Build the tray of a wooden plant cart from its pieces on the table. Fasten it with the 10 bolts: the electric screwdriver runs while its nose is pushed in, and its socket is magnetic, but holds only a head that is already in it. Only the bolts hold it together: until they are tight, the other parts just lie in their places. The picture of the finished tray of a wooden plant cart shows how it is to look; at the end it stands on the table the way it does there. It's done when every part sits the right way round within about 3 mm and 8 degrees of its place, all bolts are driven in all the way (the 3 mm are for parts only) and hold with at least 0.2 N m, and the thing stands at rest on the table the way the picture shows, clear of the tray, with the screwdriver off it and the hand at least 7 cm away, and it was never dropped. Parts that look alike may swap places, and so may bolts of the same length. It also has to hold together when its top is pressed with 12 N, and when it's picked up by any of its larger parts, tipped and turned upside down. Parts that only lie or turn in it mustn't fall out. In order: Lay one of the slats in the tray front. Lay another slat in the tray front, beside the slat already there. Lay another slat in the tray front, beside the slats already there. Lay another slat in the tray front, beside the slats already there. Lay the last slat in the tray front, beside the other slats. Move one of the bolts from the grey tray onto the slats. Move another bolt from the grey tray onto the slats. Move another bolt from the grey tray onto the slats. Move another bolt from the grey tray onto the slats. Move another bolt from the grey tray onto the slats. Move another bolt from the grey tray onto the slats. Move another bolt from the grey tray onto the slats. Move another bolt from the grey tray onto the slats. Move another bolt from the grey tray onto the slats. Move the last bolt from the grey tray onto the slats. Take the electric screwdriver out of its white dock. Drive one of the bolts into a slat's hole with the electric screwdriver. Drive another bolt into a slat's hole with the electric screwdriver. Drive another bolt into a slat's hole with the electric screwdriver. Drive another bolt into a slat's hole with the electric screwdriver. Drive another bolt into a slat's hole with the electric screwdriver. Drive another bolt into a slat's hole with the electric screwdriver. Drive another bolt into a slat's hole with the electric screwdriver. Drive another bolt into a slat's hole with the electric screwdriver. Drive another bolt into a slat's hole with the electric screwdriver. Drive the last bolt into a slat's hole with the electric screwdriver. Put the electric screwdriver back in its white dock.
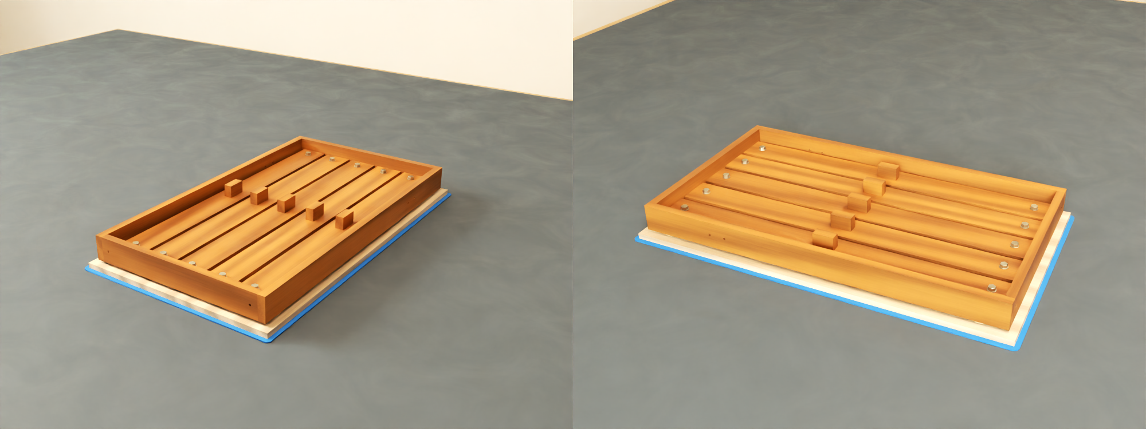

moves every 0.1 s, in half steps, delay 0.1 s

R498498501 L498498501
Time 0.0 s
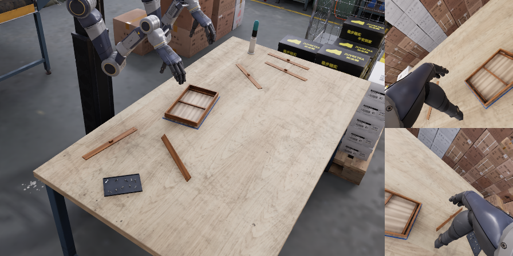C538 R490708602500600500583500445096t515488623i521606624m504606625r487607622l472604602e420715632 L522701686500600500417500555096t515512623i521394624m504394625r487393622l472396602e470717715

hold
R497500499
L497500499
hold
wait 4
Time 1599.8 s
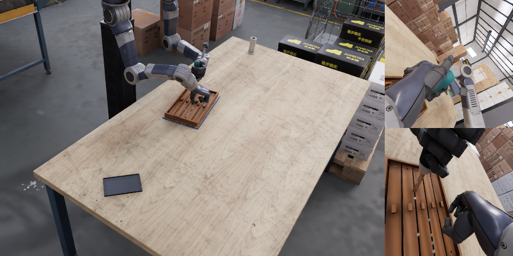C538 R524763629500600500588500547004t518533606i518561608m506544575r490540566l479539560e443738653 L509726650425478438436500577000t565404578i521458587m505466577r489469570l470449577e484745764

hold
hold
hold
hold
hold
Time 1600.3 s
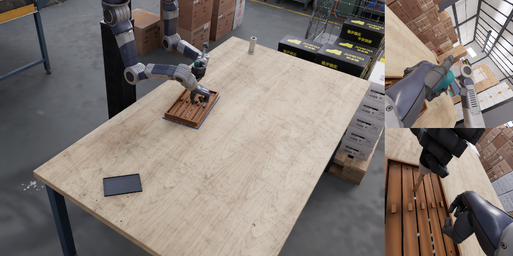C538 R524763629500600500588500547004t518533606i518561608m506544575r490540566l479539560e443738653 L509726650425478438436500577000t565404578i521458587m505466577r489469570l470449577e484745764

hold
hold
hold
hold
hold
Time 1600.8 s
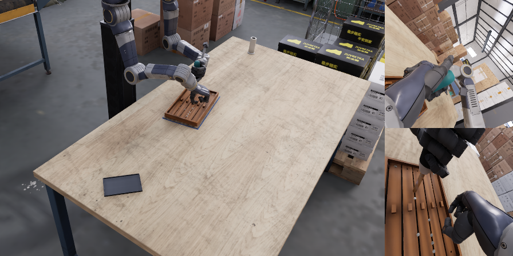C538 R524763629500600500588500547004t518533606i518561608m506544575r490540566l479539560e443738653 L509726650425478438436500577000t565404578i521458587m505466577r489469570l470449577e484745764

hold
hold
hold
hold
hold
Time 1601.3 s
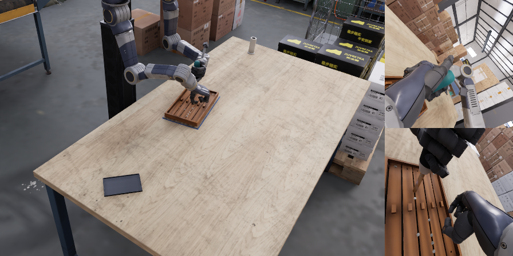C538 R524763629500600500588500547004t518533606i518561608m506544575r490540566l479539560e443738653 L509726650425478438436500577000t565404578i521458587m505466577r489469570l470449577e484745764

hold
hold
hold
hold
hold
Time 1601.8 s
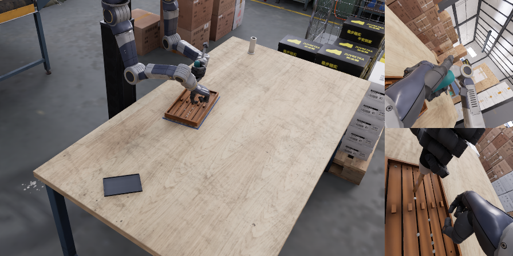C538 R524763629500600500588500547004t518533606i518561608m506544575r490540566l479539560e443738653 L509726650425478438436500577000t565404578i521458587m505466577r489469570l470449577e484745764

hold
hold
hold
hold
hold
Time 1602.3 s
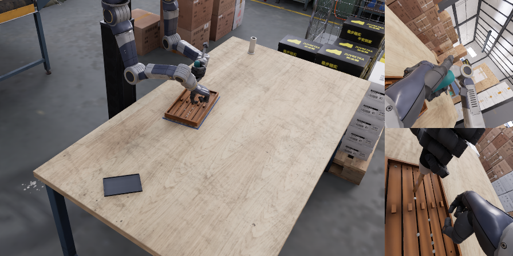C538 R524763629500600500588500547004t518533606i518561608m506544575r490540566l479539560e443738653 L509726650425478438436500577000t565404578i521458587m505466577r489469570l470449577e484745764

hold
hold
hold
hold
hold
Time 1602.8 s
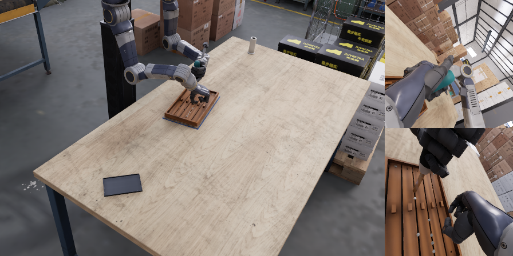C538 R524763629500600500588500547004t518533606i518561608m506544575r490540566l479539560e443738653 L509726650425478438436500577000t565404578i521458587m505466577r489469570l470449577e484745764

hold
hold
hold
hold
hold
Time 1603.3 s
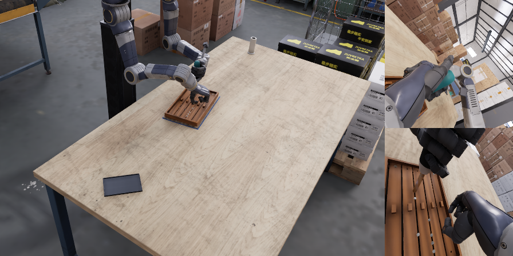C538 R524763629500600500588500547004t518533606i518561608m506544575r490540566l479539560e443738653 L509726650425478438436500577000t565404578i521458587m505466577r489469570l470449577e484745764

hold
hold
hold
hold
hold
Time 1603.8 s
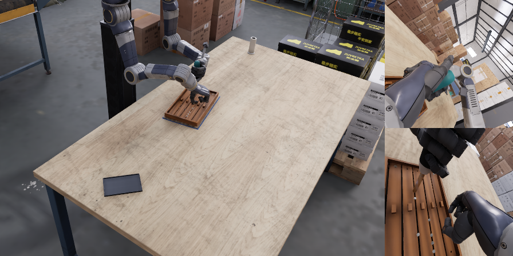C538 R524763629500600500588500547004t518533606i518561608m506544575r490540566l479539560e443738653 L509726650425478438436500577000t565404578i521458587m505466577r489469570l470449577e484745764

hold
hold
hold
hold
hold
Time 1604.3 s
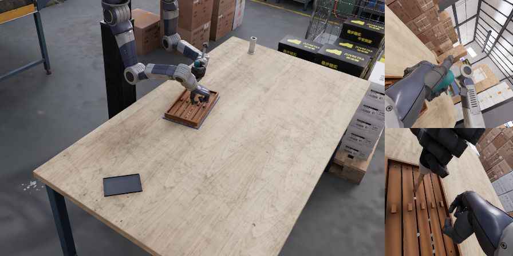C538 R524763629500600500588500547004t518533606i518561608m506544575r490540566l479539560e443738653 L509726650425478438436500577000t565404578i521458587m505466577r489469570l470449577e484745764

hold
hold
hold
hold
hold
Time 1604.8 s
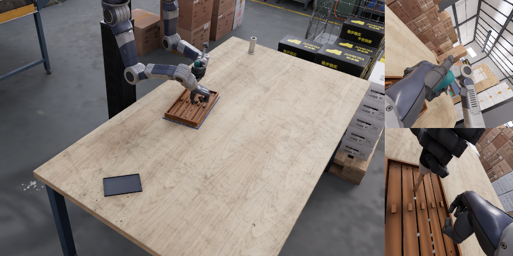C538 R524763629500600500588500547004t518533606i518561608m506544575r490540566l479539560e443738653 L509726650425478438436500577000t565404578i521458587m505466577r489469570l470449577e484745764

hold
hold
hold
hold
hold
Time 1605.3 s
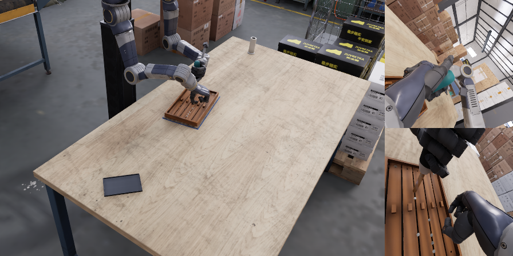C538 R524763629500600500588500547004t518533606i518561608m506544575r490540566l479539560e443738653 L509726650425478438436500577000t565404578i521458587m505466577r489469570l470449577e484745764

hold
hold
hold
hold
hold
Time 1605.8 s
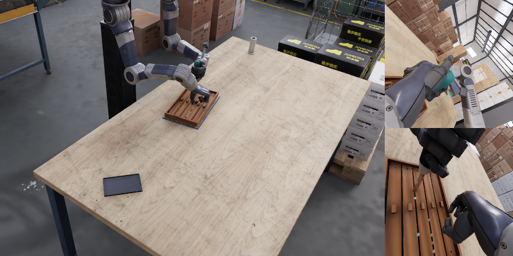C538 R524763629500600500588500547004t518533606i518561608m506544575r490540566l479539560e443738653 L509726650425478438436500577000t565404578i521458587m505466577r489469570l470449577e484745764

hold
hold
hold
hold
hold
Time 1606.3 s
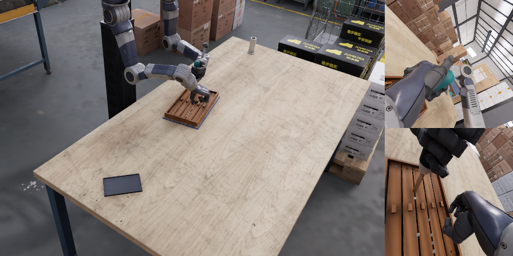C538 R524763629500600500588500547004t518533606i518561608m506544575r490540566l479539560e443738653 L509726650425478438436500577000t565404578i521458587m505466577r489469570l470449577e484745764

hold
hold
hold
L499494503
L499486503
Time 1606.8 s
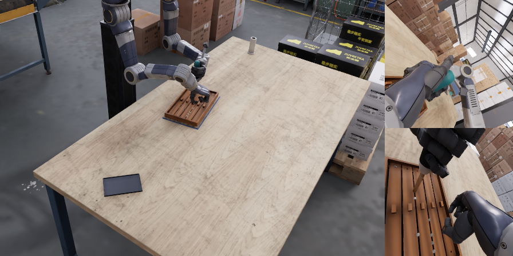C538 R524763629500600500588500547004t518533606i518561608m506544575r490540566l479539560e443738653 L509726650425478438436500577000t565404578i521458587m505466577r489469570l470449577e484745764

L499478503
L500476504
L507480515
L515482528
L526490545
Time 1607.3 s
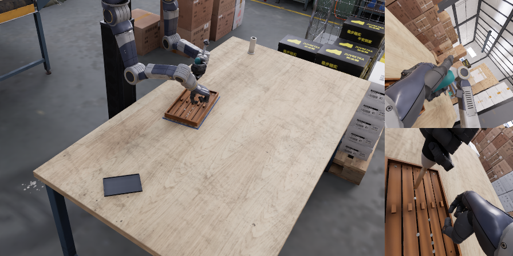C538 R524763629500600500588500547004t518533606i518561608m506544575r490540566l479539560e443738653 L510722652425478438436500577000t565403578i521458587m505466577r489469570l470449577e483745764

L534494554
L535498556
L532498551
L523500540
L513500525
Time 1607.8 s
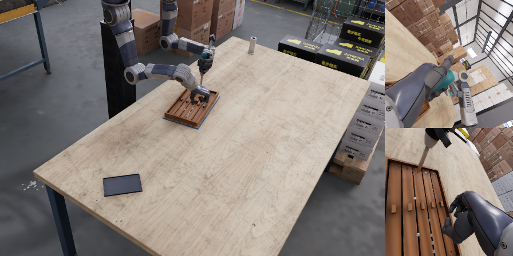C538 R524763629500600500588500547004t518533606i518561608m506544575r490540566l479539560e443738653 L519721665425478437436500577000t565403578i521458587m505466577r489469570l470449577e479745764

L506500513
hold
hold
hold
hold
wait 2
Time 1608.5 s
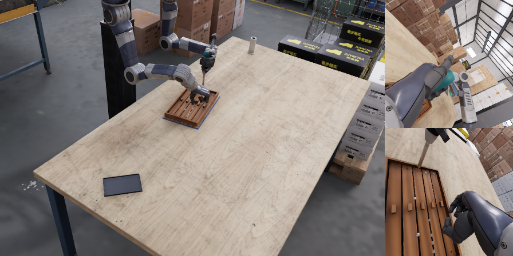C538 R524763629500600500588500547004t518533606i518561608m506544575r490540566l479539560e443738653 L521721668425478438436500577000t565403578i521458587m505466577r489469570l470449577e479745764

hold
hold
hold
hold
hold
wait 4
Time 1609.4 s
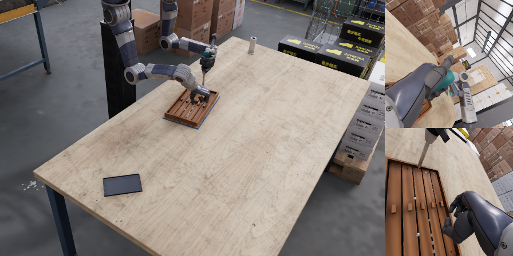C538 R524763629500600500588500547004t518533606i518561608m506544575r490540566l479539560e443738653 L521721668425478438436500577000t565403578i521458587m505466577r489469570l470449577e479745764

hold
hold
hold
hold
hold
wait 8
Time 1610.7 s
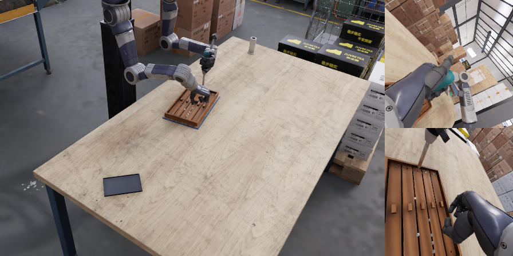C538 R524763629500600500588500547004t518533606i518561608m506544575r490540566l479539560e443738653 L521721668425478438436500577000t565403578i521458587m505466577r489469570l470449577e479745764

hold
hold
hold
hold
hold
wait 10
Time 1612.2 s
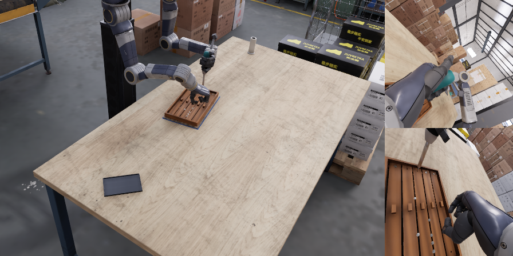C538 R524763629500600500588500547004t518533606i518561608m506544575r490540566l479539560e443738653 L521721668425478438436500577000t565403578i521458587m505466577r489469570l470449577e479745764

hold
hold
hold
hold
hold
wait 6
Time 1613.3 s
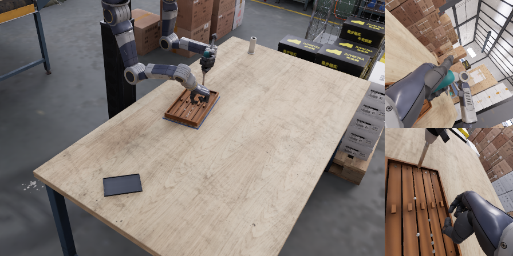C538 R524763629500600500588500547004t518533606i518561608m506544575r490540566l479539560e443738653 L521721668425478438436500577000t565403578i521458587m505466577r489469570l470449577e479745764

hold
L498500501
L497504499
L497506499
L497506499
L497504502
hold
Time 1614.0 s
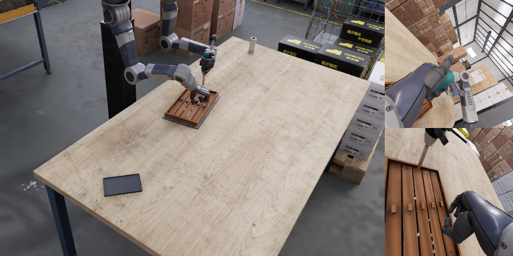C538 R524763629500600500588500547004t518533606i518561608m506544575r490540566l479539560e443738653 L521722668425478438436500577000t565403578i521458587m505466577r489469570l470449577e479745764

L498502501
L498502501
L498502501
hold
hold
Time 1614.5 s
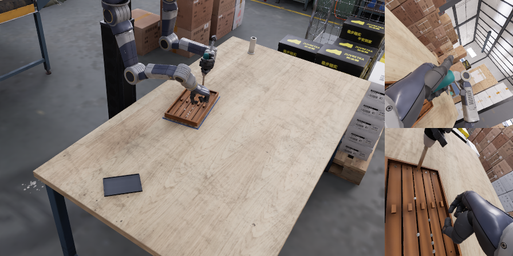C538 R524763629500600500588500547004t518533606i518561608m506544575r490540566l479539560e443738653 L521724668425478438436500577000t565403578i521458587m505466577r489469570l470449577e479745764

hold
hold
hold
hold
hold
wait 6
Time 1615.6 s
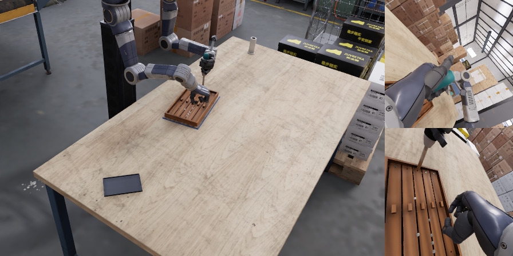C538 R524763629500600500588500547004t518533606i518561608m506544575r490540566l479539560e443738653 L521724668425478438436500577000t565403578i521458587m505466577r489469570l470449577e479745764

hold
hold
hold
hold
hold
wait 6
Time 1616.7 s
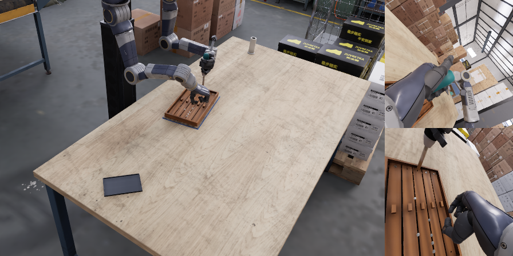C538 R524763629500600500588500547004t518533606i518561608m506544575r490540566l479539560e443738653 L521724668425478438436500577000t565403578i521458587m505466577r489469570l470449577e479745764

hold
hold
hold
hold
hold
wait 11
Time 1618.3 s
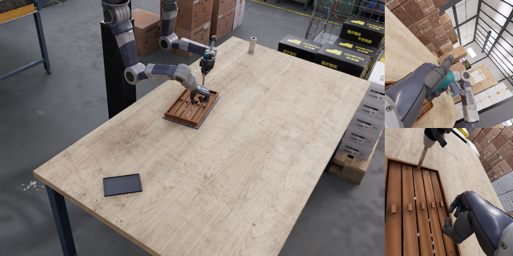C538 R524763629500600500588500547004t518533606i518561608m506544575r490540566l479539560e443738653 L521724668425478438436500577000t565403578i521458587m505466577r489469570l470449577e479745764

hold
hold
hold
hold
hold
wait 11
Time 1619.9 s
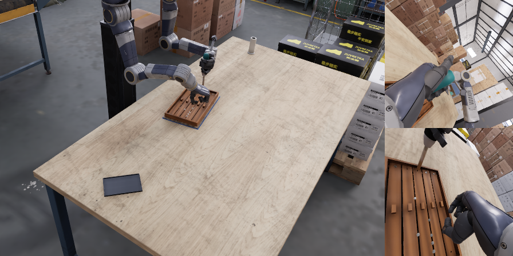C538 R524763629500600500588500547004t518533606i518561608m506544575r490540566l479539560e443738653 L521724668425478438436500577000t565403578i521458587m505466577r489469570l470449577e479745764

hold
hold
hold
hold
hold
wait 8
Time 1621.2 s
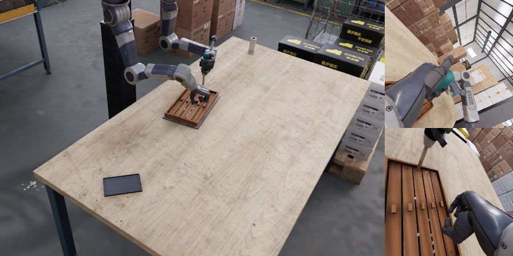C538 R524763629500600500588500547004t518533606i518561608m506544575r490540566l479539560e443738653 L521724668425478438436500577000t565403578i521458587m505466577r489469570l470449577e479745764

hold
hold
hold
hold
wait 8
L498502501
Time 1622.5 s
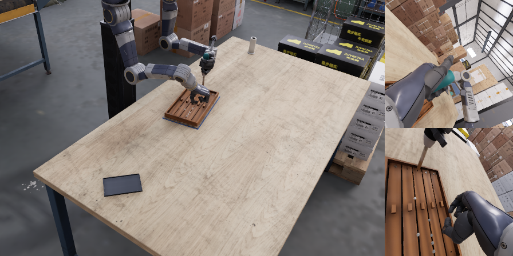C538 R524763629500600500588500547004t518533606i518561608m506544575r490540566l479539560e443738653 L521724668425478438436500577000t565403578i521458587m505466577r489469570l470449577e479745764

L498506501
L498508501
L498506501
L498506501
L498508501
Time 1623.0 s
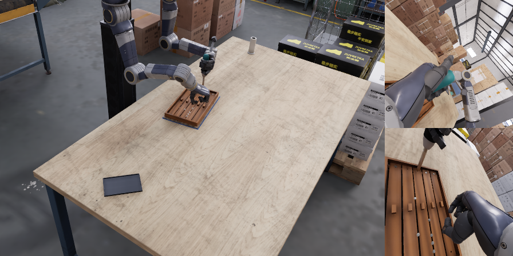C538 R524763629500600500588500547004t518533606i518561608m506544575r490540566l479539560e443738653 L520725668425478438436500577000t565404578i521458587m505466577r489469570l470449577e479745764

hold
L500508500
hold
hold
hold
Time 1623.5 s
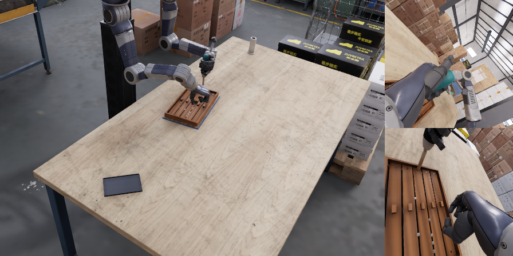C538 R524763629500600500588500547004t518533606i518561608m506544575r490540566l479539560e443738653 L520726668425478438436500577000t565404578i521458587m505466577r489469570l470449577e479745764

hold
hold
L499506503
hold
hold
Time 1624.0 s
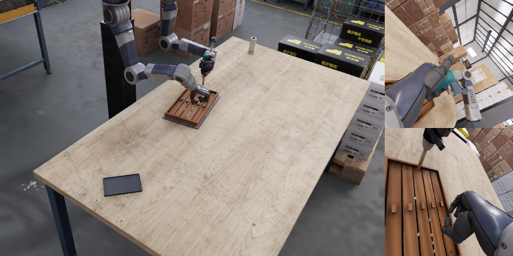C538 R524763629500600500588500547004t518533606i518561608m506544575r490540566l479539560e443738653 L520726668425478438436500577000t565404578i521458587m505466577r489469570l470449577e479745764

hold
L500506500
hold
hold
hold
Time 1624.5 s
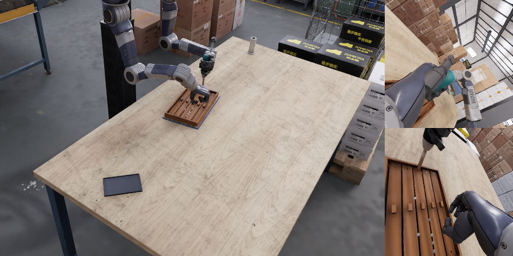C538 R524763629500600500588500547004t518533606i518561608m506544575r490540566l479539560e443738653 L520726668425478438436500577000t565404578i521458587m505466577r489469570l470449577e479745764

hold
hold
L501506502
hold
hold
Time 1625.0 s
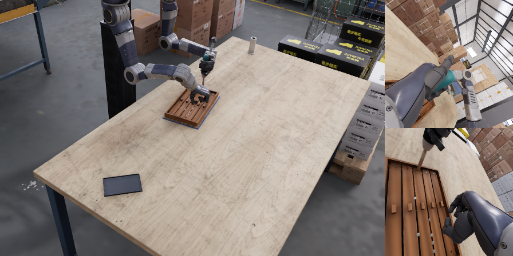C538 R524763629500600500588500547004t518533606i518561608m506544575r490540566l479539560e443738653 L520726668425478438436500577000t565404578i521458587m505466577r489469570l470449577e479745764

hold
hold
hold
L499506503
hold
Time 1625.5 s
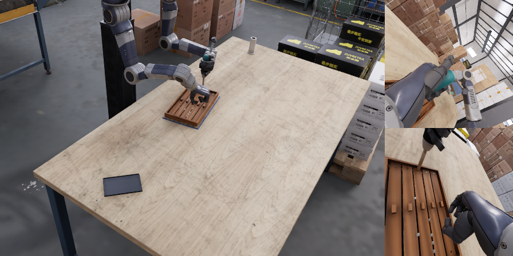C538 R524763629500600500588500547004t518533606i518561608m506544575r490540566l479539560e443738653 L520726668425478438436500577000t565404578i521458587m505466577r489469570l470449577e479745764

L500506500
hold
hold
L501506502
hold
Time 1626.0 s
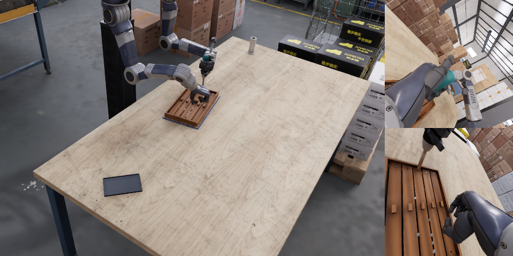C538 R524763629500600500588500547004t518533606i518561608m506544575r490540566l479539560e443738653 L520726668425478438436500577000t565404578i521458587m505466577r489469570l470449577e479745764

hold
hold
hold
L498506501
hold
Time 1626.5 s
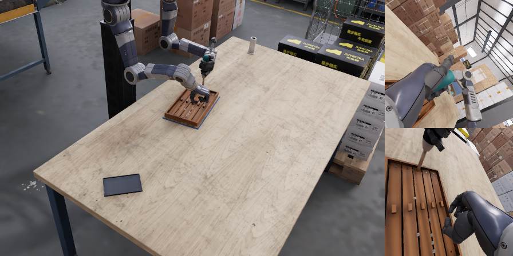C538 R524763629500600500588500547004t518533606i518561608m506544575r490540566l479539560e443738653 L520726668425478438436500577000t565404578i521458587m505466577r489469570l470449577e479745764

L501506502
L501506502
hold
Lr500500496
L498506501
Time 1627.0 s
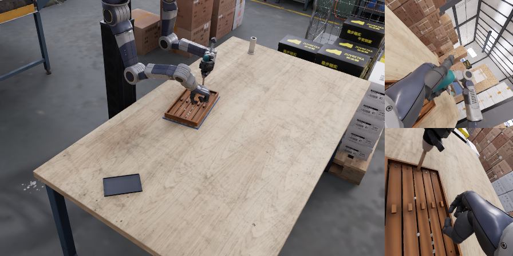C538 R524763629500600500588500547004t518533606i518561608m506544575r490540566l479539560e443738653 L520727668425478437436500577000t565404578i521457587m505465578r489469570l470449578e479745764

hold
hold
hold
hold
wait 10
L501502502
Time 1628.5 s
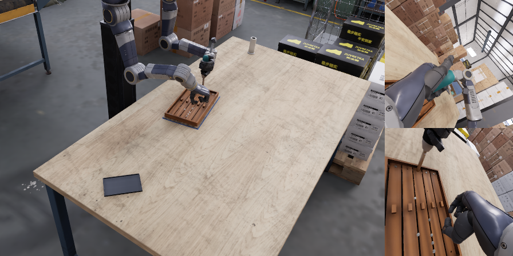C538 R524763629500600500588500547004t518533606i518561608m506544575r490540566l479539560e443738653 L520727668425478438436501577000t565404578i521458587m505466577r489469570l470449577e479745764

L501498502
L493500488510500496500
L479508466523500488500
L468514454530500481500e520500506
L467518452532498480500
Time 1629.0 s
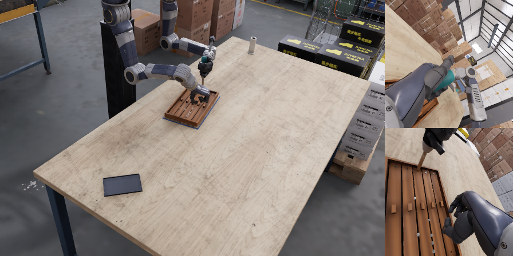C538 R524763629500600500588500547004t518533606i518561608m506544575r490540566l479539560e443738653 L517728663423490436437496577000t565404578i521458587m505466577r489469570l470449577e480745764

L469522455532498480500
L469524458530500481500
L475520468525500484500
L483512477519498488500
L493496493507498496500
